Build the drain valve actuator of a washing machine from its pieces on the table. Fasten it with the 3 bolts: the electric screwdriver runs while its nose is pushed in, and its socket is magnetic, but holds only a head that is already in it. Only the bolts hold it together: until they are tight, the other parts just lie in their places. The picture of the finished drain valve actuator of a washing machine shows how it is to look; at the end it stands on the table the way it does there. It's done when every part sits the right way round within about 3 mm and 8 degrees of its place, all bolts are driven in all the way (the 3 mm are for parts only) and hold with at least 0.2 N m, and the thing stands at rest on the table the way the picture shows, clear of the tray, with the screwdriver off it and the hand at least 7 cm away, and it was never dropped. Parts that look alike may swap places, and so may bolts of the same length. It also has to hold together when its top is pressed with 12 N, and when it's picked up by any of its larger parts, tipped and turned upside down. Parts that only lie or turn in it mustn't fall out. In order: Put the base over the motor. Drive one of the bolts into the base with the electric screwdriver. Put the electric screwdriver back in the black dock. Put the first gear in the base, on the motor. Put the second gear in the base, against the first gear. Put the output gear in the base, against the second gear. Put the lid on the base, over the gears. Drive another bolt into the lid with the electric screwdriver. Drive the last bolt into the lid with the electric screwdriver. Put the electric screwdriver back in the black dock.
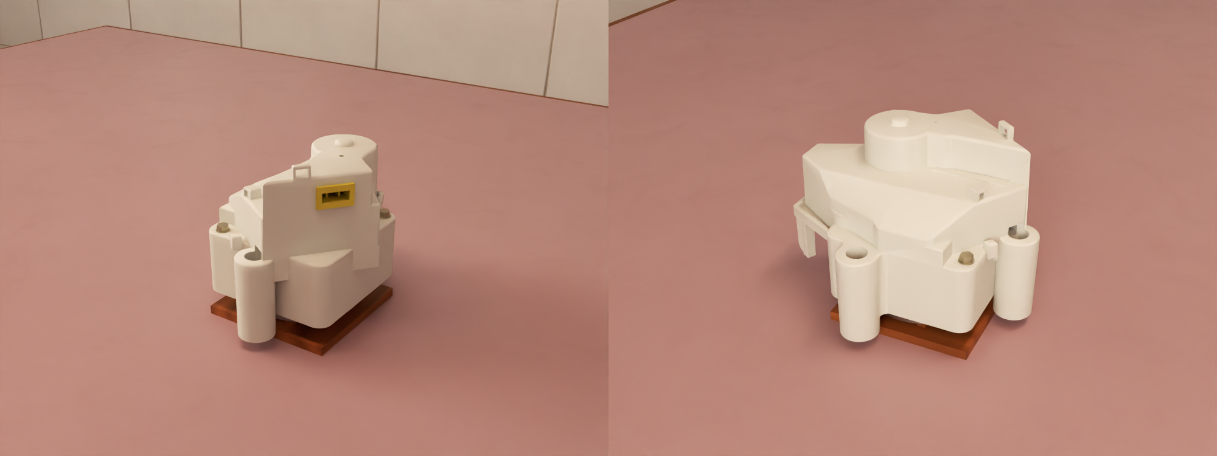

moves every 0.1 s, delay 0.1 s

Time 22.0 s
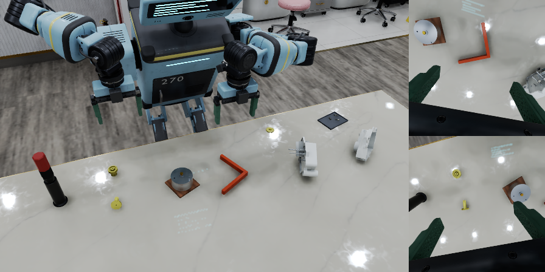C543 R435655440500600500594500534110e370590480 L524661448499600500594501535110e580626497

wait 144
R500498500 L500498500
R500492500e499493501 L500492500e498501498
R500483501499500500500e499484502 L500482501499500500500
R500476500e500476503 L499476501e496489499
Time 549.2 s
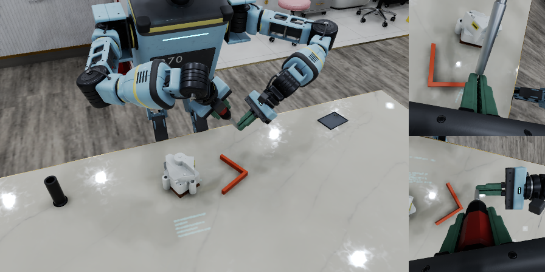C543 R514650442537580548570442542034e424628441 L529683462431570479449474582003e610631536

R501502502
hold
R499499500
R498497499
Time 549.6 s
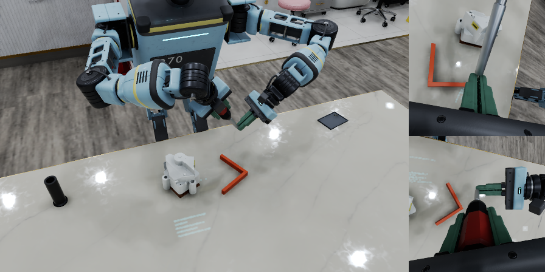C543 R514650442537580548570442542034e424628441 L529683462431570479449474582002e610631536

Re499495500
R499499500
hold
hold
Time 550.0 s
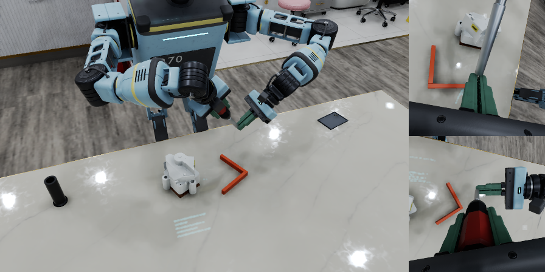C543 R513649442537579548570442542034e423626442 L528682461431569478449475582002e610631536

hold
R500500501
R501502502
R502503502
R502503502
R502503502
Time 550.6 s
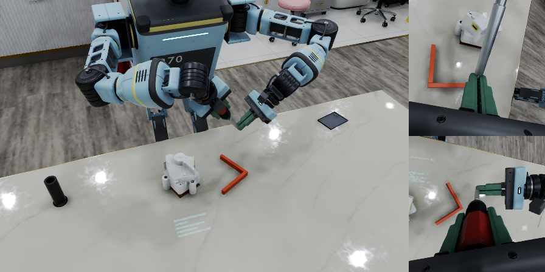C543 R514650442537579548570442542034e423627442 L529682461431569479449475582002e610631536

R501503502
R501503502
hold
R501502502
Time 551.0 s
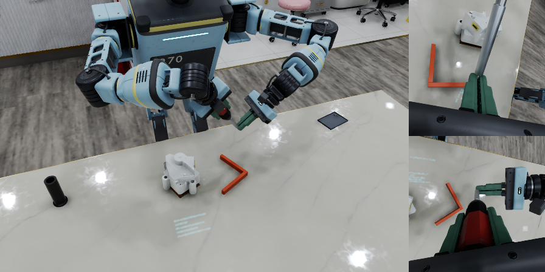C543 R514650442537579548570442542034e424627442 L529682461431570479449475582002e610631536

R502502503
R502503503
hold
hold
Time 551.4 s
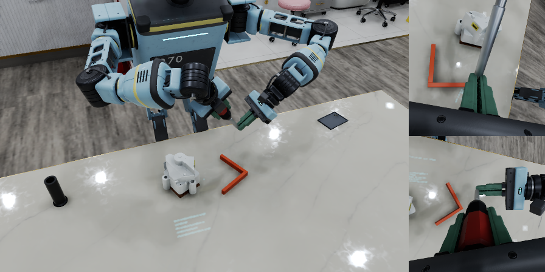C543 R514650443537580548570442542034e424627442 L529682461431569479449474582003e610631536

hold
R501501501
R500498500
R499496499
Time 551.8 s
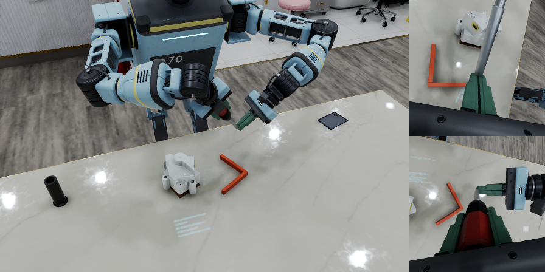C543 R514650442537580548570442542034e424627442 L529682461431570479449475582001e610631536

R499496499
hold
hold
hold
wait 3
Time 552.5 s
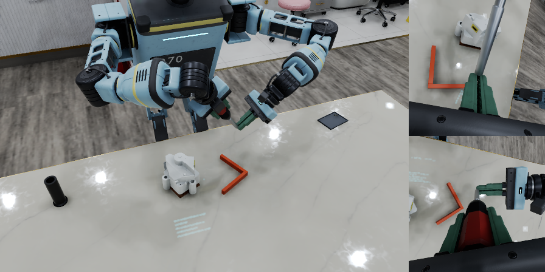C543 R514649442537580548570442542034e424626442 L528682461431569478449475582003e610631536

R500498500 L500501500500500500515
L500501500500500500512
hold
R500499500
